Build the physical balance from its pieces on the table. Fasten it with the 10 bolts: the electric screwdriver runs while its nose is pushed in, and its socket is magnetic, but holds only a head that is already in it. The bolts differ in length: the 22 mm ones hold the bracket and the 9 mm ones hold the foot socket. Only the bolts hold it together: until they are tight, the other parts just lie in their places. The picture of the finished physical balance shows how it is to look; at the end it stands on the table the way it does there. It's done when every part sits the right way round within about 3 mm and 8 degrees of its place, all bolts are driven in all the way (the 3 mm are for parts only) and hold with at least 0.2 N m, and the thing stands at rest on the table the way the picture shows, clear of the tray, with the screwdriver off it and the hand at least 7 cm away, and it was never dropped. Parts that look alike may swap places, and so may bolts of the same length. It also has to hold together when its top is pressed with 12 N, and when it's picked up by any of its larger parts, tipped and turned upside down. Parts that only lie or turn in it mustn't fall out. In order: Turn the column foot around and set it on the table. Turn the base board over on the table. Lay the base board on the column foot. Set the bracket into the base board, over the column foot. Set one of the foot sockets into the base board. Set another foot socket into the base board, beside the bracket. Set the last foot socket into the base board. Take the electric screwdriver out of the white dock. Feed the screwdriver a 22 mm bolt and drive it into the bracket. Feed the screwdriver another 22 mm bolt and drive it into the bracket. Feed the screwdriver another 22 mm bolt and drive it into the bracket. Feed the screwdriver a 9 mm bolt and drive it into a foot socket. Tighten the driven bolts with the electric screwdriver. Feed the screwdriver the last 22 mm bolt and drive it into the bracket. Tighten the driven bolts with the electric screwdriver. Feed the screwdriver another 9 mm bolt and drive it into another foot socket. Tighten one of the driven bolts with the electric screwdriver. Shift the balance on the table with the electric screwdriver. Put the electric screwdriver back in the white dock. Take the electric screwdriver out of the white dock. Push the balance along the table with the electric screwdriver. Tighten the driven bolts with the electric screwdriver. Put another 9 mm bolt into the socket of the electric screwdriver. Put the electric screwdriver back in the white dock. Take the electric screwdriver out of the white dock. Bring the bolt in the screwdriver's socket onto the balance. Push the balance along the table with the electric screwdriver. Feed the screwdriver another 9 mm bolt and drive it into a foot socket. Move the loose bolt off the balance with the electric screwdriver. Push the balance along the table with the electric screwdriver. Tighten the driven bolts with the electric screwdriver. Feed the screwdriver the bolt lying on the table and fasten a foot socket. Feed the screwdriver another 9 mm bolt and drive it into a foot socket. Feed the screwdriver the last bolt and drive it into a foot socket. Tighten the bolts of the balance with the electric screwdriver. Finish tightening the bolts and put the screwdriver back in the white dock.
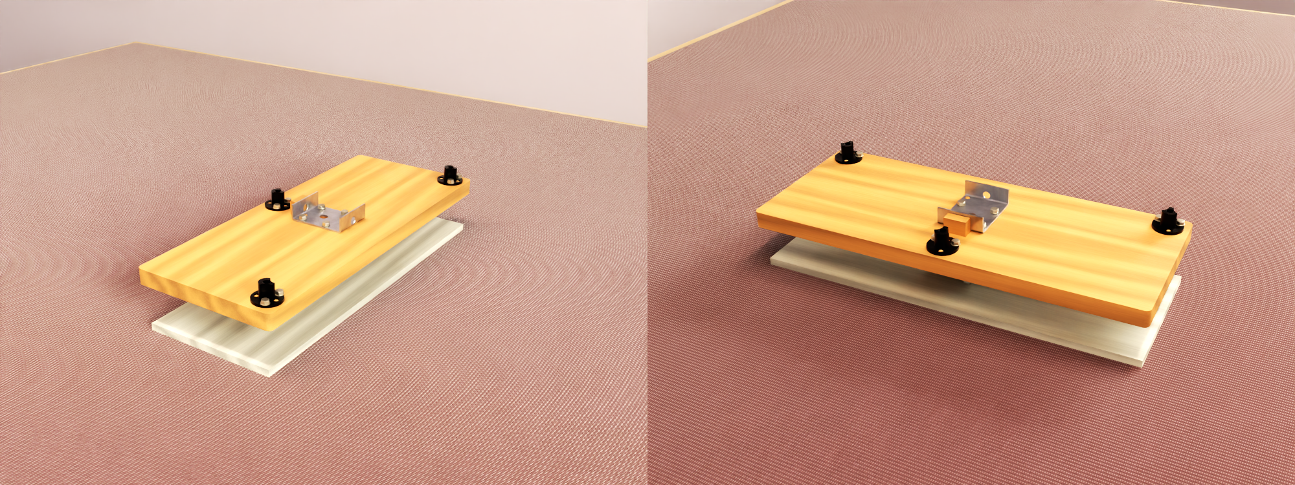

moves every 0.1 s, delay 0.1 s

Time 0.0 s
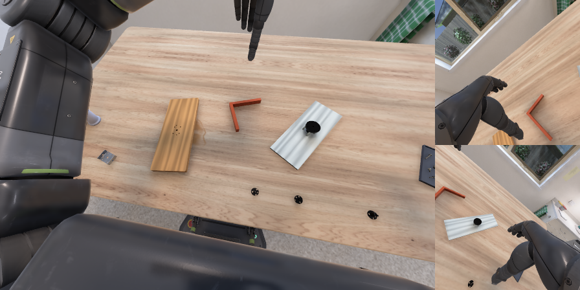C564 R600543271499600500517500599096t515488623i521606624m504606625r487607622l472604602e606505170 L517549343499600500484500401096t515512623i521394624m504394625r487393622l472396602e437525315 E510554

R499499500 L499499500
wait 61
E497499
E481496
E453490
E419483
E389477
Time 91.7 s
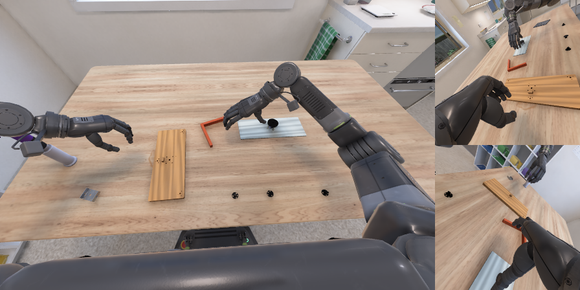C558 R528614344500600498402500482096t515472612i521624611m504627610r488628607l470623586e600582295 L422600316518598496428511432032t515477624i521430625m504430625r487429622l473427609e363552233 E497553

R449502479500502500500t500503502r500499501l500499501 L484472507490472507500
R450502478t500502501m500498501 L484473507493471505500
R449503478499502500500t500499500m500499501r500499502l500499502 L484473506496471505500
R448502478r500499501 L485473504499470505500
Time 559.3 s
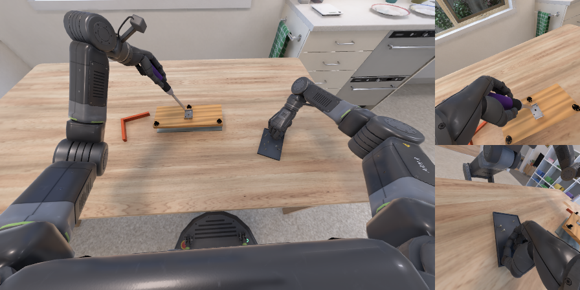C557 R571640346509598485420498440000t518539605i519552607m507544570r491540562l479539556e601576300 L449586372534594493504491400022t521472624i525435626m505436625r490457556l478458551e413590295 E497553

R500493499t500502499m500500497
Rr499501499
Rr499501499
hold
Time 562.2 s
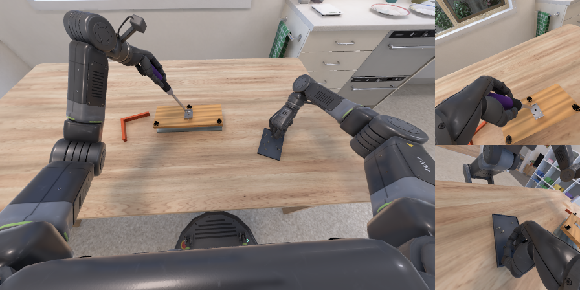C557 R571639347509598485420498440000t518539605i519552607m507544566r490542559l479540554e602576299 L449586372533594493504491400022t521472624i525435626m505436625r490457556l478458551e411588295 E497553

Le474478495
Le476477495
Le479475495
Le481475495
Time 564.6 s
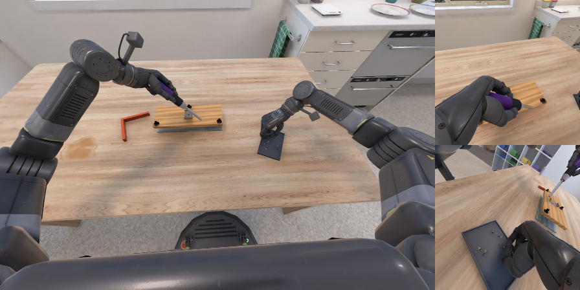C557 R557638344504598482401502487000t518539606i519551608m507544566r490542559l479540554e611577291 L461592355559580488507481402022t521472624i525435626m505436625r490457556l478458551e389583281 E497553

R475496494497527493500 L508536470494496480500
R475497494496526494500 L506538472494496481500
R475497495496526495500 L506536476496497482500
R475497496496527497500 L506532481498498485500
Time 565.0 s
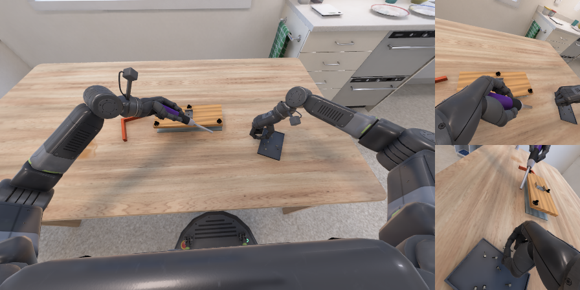C557 R545637342506597476405513528000t518539606i519551608m507544566r490542559l479540554e614575290 L466607342581558487506470405021t521472624i525435626m505436625r490457556l478458551e384596262 E497553

R475497496496528498500e499495503 L507529485500499488500
R476498496496527501500 L506524491503501491500
R478499496497527503500 L506521495505502492500
R480501495499527504500 L505519498505502494500
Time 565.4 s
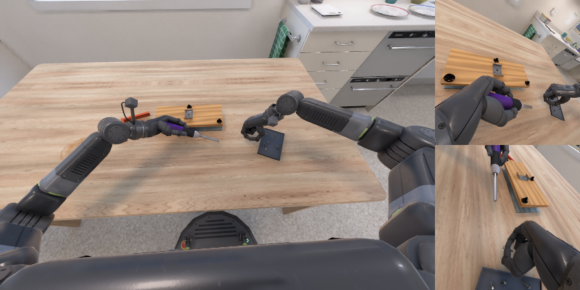C557 R536636341499595470419517557000t518539606i519551608m507544566r490542559l479540554e613574290 L469618338588545487502470405021t521472624i525435626m505436625r490457556l478458551e384602254 E497553

R480501494501527505500 L505519499505502495500
R481502494503526506500 L505516500505502495500
R481502494504526507500 L504513499505502496500
R481501493505526507500 L503508499504501497500
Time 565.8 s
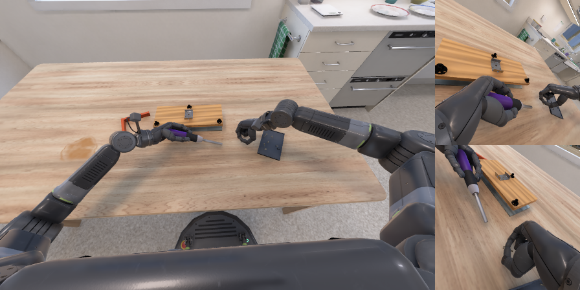C557 R528637339482595474444512582000t518539606i519551608m507544566r490542559l479540554e615576288 L471626338591538487496477403021t521472624i525435626m505436625r490457556l478458551e388607251 E497553

R480501493505527506500 L502505499
R480502494505526505500 L501502499501500499500
R480504495504525505500i501497498
R483504495503522504500
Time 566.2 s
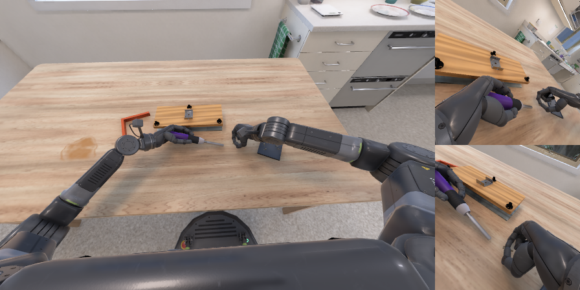C557 R518638337466594491481502598000t518539606i519551608m507544566r490542559l479540554e611588286 L472629337592536488494480402021t521472624i525435626m505436625r490457556l478458551e390610250 E497553

R487505495502517503500e484520501
R492505496502512501500
R495504498501507501500
R498503498
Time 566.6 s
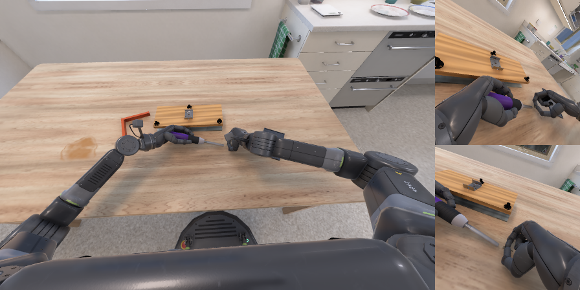C558 R510639335462593501501499600000t518539606i520551608m507544566r490542559l479540554e604593285 L469628335593536489496481402021t521472624i525435626m505436625r490457556l478458551e388609246 E497553

hold
R500500499
R500499500
hold
hold
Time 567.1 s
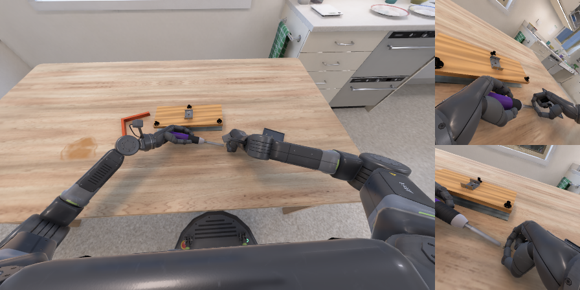C557 R513641337462592502504499600000t518539606i520551608m507544566r490542559l479540554e606595285 L472629337592536488495481402021t521472624i525435626m505436625r490457556l478458551e390610250 E497553

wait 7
Rt501503499
hold
hold
hold
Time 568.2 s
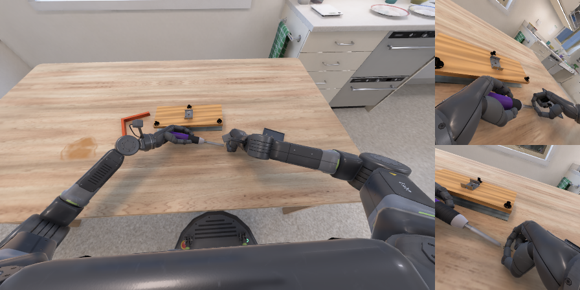C557 R513641337462592502504499600000t518539606i520551608m507544566r490542559l479540554e606595286 L472629337592536488495481402021t521472624i525435626m505436625r490457556l478458551e390610250 E497553

hold
hold
hold
hold
hold
hold
hold
hold
hold
Lt499477492
hold
hold
hold
hold
Li498512496
hold
Lt500477492
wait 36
Lt501477491
hold
hold
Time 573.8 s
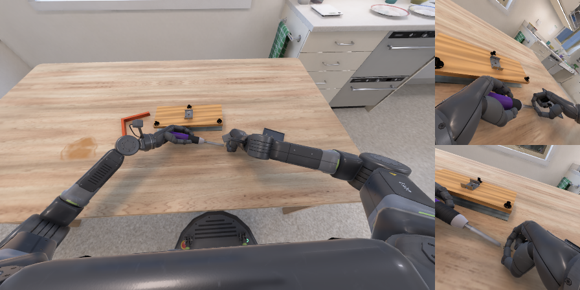C557 R513641337462592502504499600000t518539606i520551608m507544566r490542559l479540554e606595286 L472629337592536488495481402021t521472624i525435625m505436625r490457556l478458551e390610250 E497553

Lt500477492
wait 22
R501500499 L502499499
R501501499501500499500 L503499499500501500500m500510495
R501502499 L503500499
L501501500
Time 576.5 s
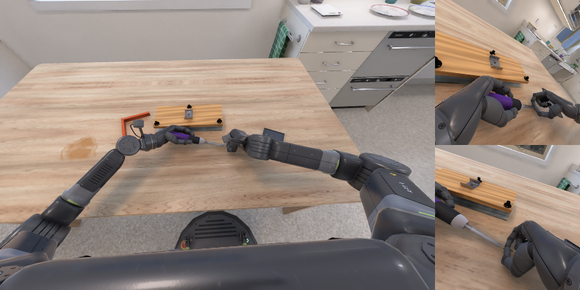C557 R513642337462593503504499600000t518539606i520551608m507544566r490542559l479540554e606595285 L473629337592536487494480402021t521472624i525435625m505436625r490457556l478458551e390610250 E497553

R501501499 L501502500
hold
L500500499
R500499500
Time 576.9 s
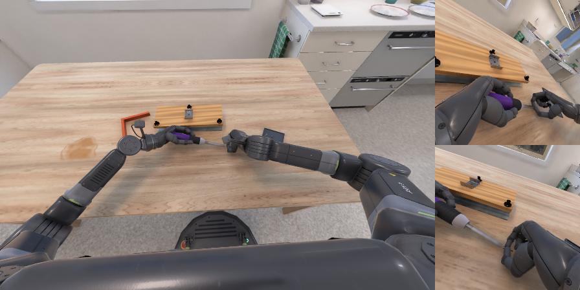C558 R510641335463593502502498600000t518539606i520551608m507544566r490542559l479540554e603594285 L470629335593536488495480402021t521472624i525435625m505436624r490457556l478458551e389609246 E497553

hold
hold
hold
Li497513496
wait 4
Rt501503499
hold
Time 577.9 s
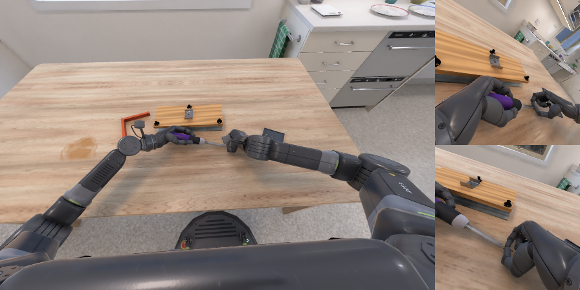C557 R513642337463593503504499600000t518539606i520551608m507544566r490542559l479540554e606595285 L473630338593536487494480402021t521472624i524435625m505436624r490457556l478458551e391610250 E497553

hold
hold
hold
R500499499l500501499
R498499499m500500499
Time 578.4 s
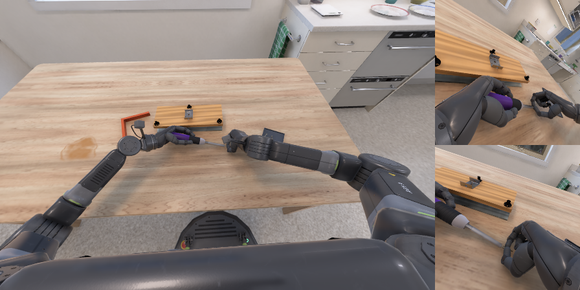C557 R513642337463593503504499600000t518539606i520551608m507544566r490542559l479540554e606595285 L473630338593536487494480402021t521472624i524435625m505436624r490457556l478458551e391610250 E497553

R496499499r500500499
R497499499
R498499499
hold
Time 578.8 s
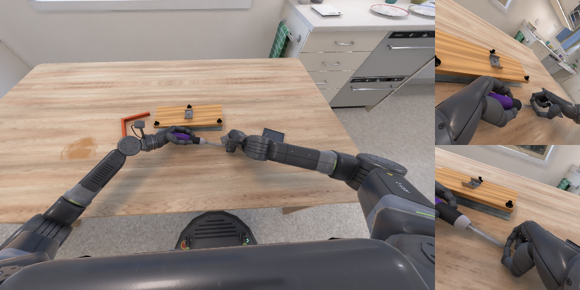C557 R512642337463593503504499600000t518539606i520551608m507544566r490542558l478541553e605596286 L473630338593536487494480402021t521472624i524435625m505436624r490457556l478458551e391610250 E497553

R499499499
R499499499
R499498499
hold
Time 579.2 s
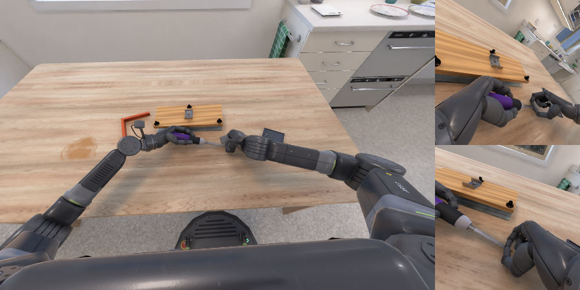C557 R512642336463593503504499600000t518539606i520551608m507544566r490542558l478541553e604596286 L473630338593536487494480402021t521472624i524435625m505436624r490457556l478458551e391610250 E497553

Lt499477492
R499498499
R499498500 Lm501509496
R499499500
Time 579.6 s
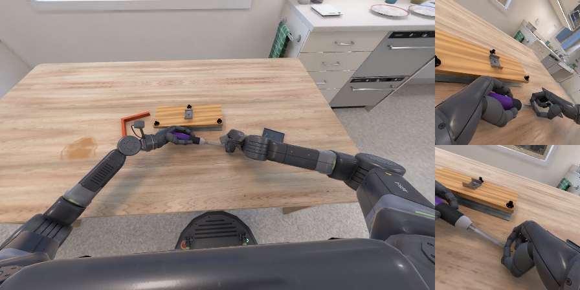C557 R511642336463593503504499600000t518539606i520551608m507544566r490542558l478541553e604596286 L473630338593536487494480402021t521472624i524435625m505436624r490457556l478458551e391610250 E497553

hold
R499501499 Lm500510496
hold
hold
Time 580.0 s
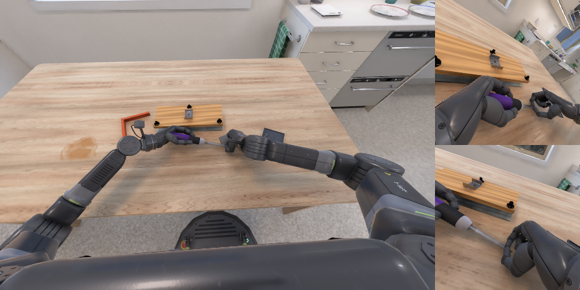C557 R511642337462593503504498600000t518539606i520551607m507544566r490542558l478541553e604596286 L473630338592536487494480402022t521472624i524435625m505436624r490457556l478458551e391610250 E497553

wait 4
L501499499498499501500
L501499499494498501500
L501499500488496501500
L501499500483495501500
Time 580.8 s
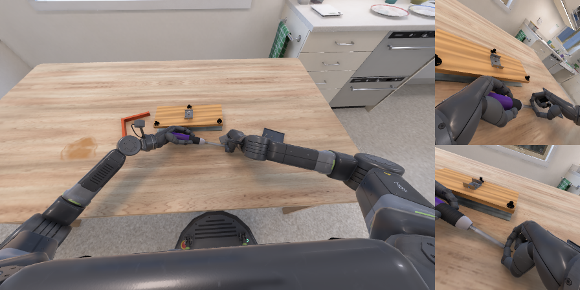C557 R511642337463593503504499600000t518539606i520551607m507544566r490542558l478541553e604596286 L473630338593535487496475403022t520472624i524435625m505436624r490457556l478458551e390609251 E497553

L500499499479494502500
R500498499 L501499499478493502500
L501499499477493502500
R499499500 L501499499477493501500
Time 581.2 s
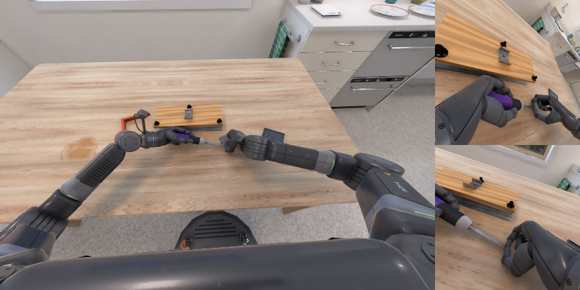C557 R511642336463593503504499600000t518539606i520551608m507544566r490542558l478541553e604596286 L473630337593533485503452412022t520472624i524435625m505436624r490457556l478458551e389607254 E497553

R499499500 L500499499477493501500
R500498499 L500499499478493502500
L501499499478493502500
R500499499 L501499499478493501500
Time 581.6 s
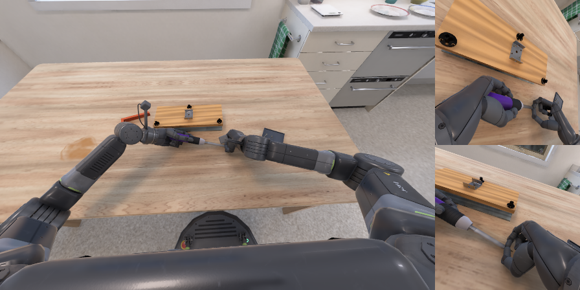C557 R511642336463593503504499600000t518539606i520551608m507544566r490542558l478541553e604596286 L473630337594529485513425436021t520472624i524435625m505436624r490457556l478458551e390604261 E497553

L501499499479493501500
L501499499481494502500
L501499499488496501500
Rt501503498 L501499499501500501500
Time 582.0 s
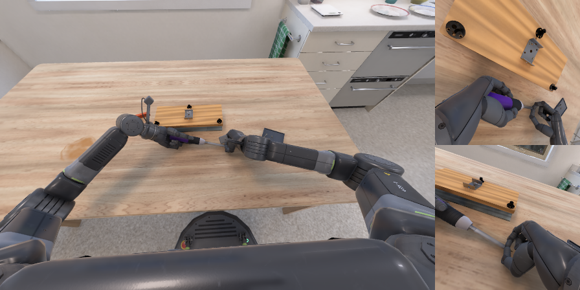C557 R511642336463593503504499600000t518539606i520551608m507544566r490542558l478541553e604596286 L473629337596526486519410460021t520472624i524435625m505436624r490457556l478458551e392603266 E497553

R500498499 L501499499513504500500
L501498499520506500500i498512496
R499499499 L501498500522507500500
R499498499 L501498500523507500500e494502487
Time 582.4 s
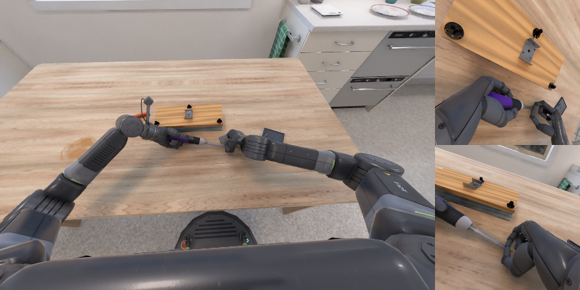C557 R511642336463593503504499600000t518539606i520551608m507544566r490542558l478541553e604596286 L473630337595527485516416448021t520472624i524435625m505436624r490457556l478458551e391604263 E497553

Ri500497499 L501498499523507500500
R499500499 L501499499523507500500
L501498499523507500500
R500499499 L501499499523507499500
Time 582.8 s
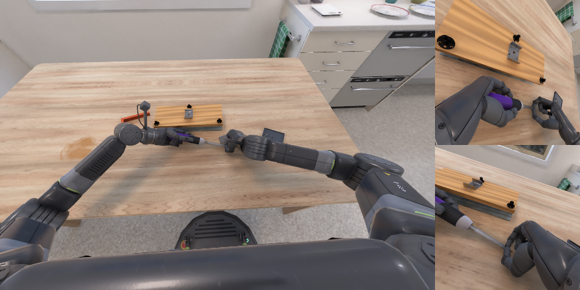C557 R511642336463593503504499600000t518539606i519551608m507544566r490542558l478541553e604596286 L473629337594531485509436423021t520472624i524435625m505436624r490457556l478458551e389605258 E497553

L501499499523506499500
R499499500 L501499500523506500500
L501499499521506500500
R499497500 L501499500517505500500
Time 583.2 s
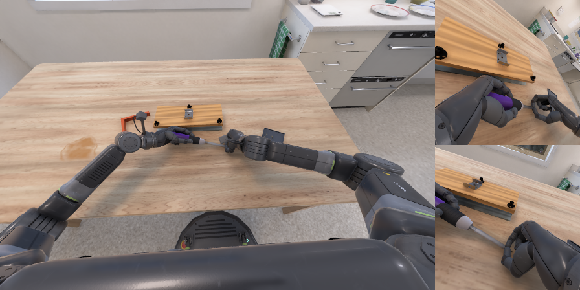C558 R507641334462593502502499600000t518539606i519551608m507544566r490542558l478541553e601595286 L469628335593535488501464407021t520472624i524435625m505436624r490457556l478458551e387606249 E497553

L502499499512504500500
R499498500
L502500499
R499498499
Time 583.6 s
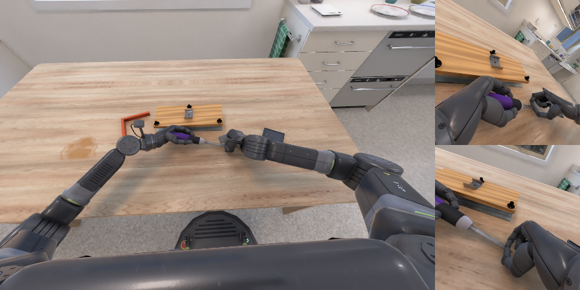C558 R507641335463593502502499600000t518539606i519551608m507544565r490542558l478541553e601595286 L469628335592536489496481402021t520472624i524435625m505436624r490457556l478458551e388608246 E497553

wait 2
Rt501503499i500498499
R500498500m500500501r500500501l500499501
R503498499t501502499m500500502
R505498499i500499499m500499503r500500502l501499502
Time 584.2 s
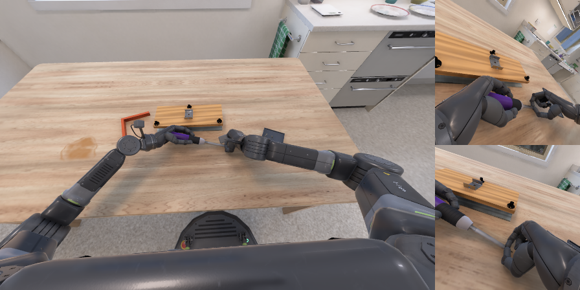C558 R507641335462593502502499600000t518539606i519551608m507544566r490542559l478540553e601595286 L469628335592536489495481402021t520472624i524435625m505436624r490457556l478458551e388609246 E497553

R508498499
R509499499t500502499m500500502r500499502
R511499499l500500501
R510500500m500500502l500500501
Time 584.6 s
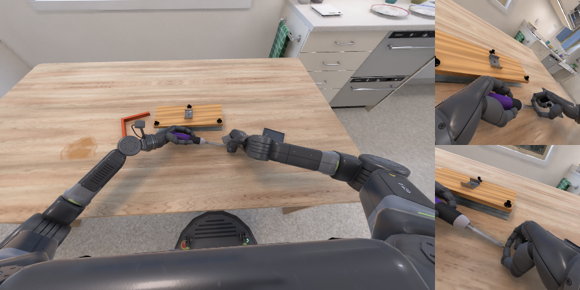C557 R514642336463593503504499600000t518538607i519552608m507544569r490541561l479540555e607595284 L473630337592536487494481402021t521472624i524435625m505436625r490457556l478458551e390610250 E497553

R509499500r500500501l500500501
R507499500t500502499l500500501
R504498499r500500501
R501500499t499500500e502497501
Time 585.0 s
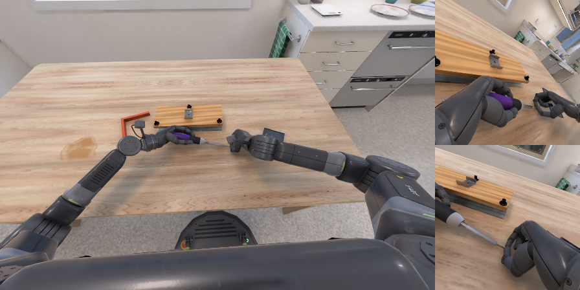C557 R517642336463593503504498600000t518539606i519551608m507543570r490541562l479540556e609594283 L473629337592536487494481402021t521472624i524435625m505436625r490457556l478458551e390610250 E497553

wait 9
Rm499500501
hold
hold
hold
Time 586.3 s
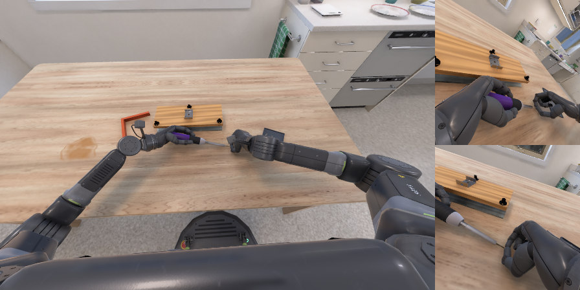C557 R517642336463593503504499600000t517539606i519551608m506543571r490541563l479540557e609594283 L473629337592536487494481402021t521472624i524435625m505436625r490457556l478458551e390610250 E497553

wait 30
Lt498477492
hold
hold
hold
hold
hold
hold
hold
hold
hold
Li498512497
hold
hold
Lt499477492
hold
hold
hold
hold
hold
hold
hold
R501499499
R502498499 L500497499
R502495499r500500501l500500501 L500494499
R503491500t500499500i500502500m500500501 L499489500500500502500
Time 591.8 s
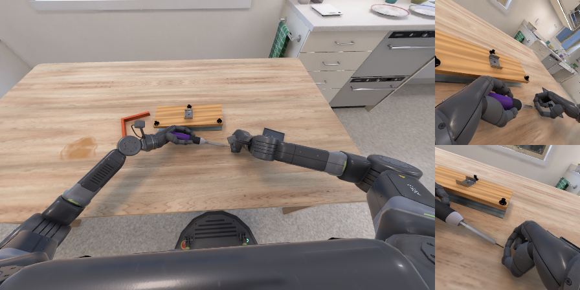C557 R517641336463593503504499600000t517539606i519551608m506543571r490541563l479540557e609593283 L473629337592536487494481402021t520472624i525435626m505436625r490457556l478458551e390610250 E497553

R506487500t500498500i499505500m500500502r500500502l500500502 L499482502501500504500
R511483500500500499500t500496500i499507500m500500502r500500502 L499473503501500506500
R518481501500500497500i499506500m500500502r500500502 L499464505501501509500
R528482503500501495500l500499501 L499458507501501512500
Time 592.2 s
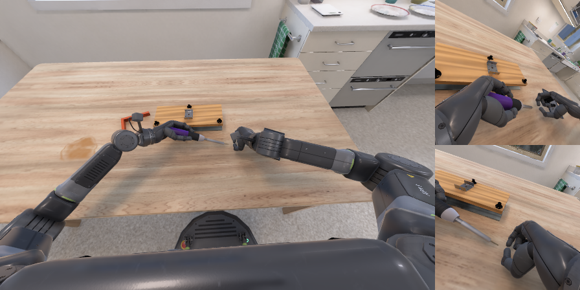C558 R517635335463593502502498600000t517536606i519557608m506543573r490541565l478540559e609590283 L469621336590542489497481402021t520472624i525435626m505436625r490457556l478458551e386605249 E497553

R536485505499501494500 L500454508501501514500
R545489507499501492500e523473487 L501452507501501515500i497512496
R550491507499500491500 L501451507501501516500
R553493507499500491500 L501452508502501518500
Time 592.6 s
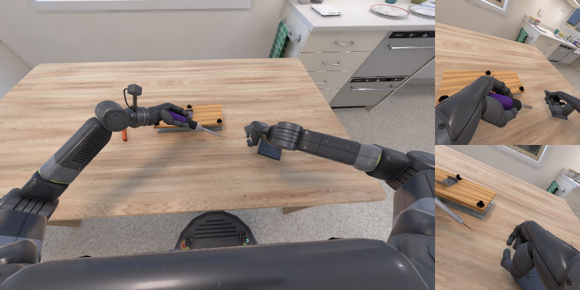C557 R539631339474597502505499600001t517535606i518559608m506543574r490541566l478539560e621580278 L472602342578562487498482402022t520472624i524435626m505436625r490457556l478458551e386595267 E497553

R554495507499501491500 L499455511502501520500
R553495508499501491500 L497459516502502522500
R553495508499501490500 L495463522501502525500
R552494507499501490500 L495468527502502528500
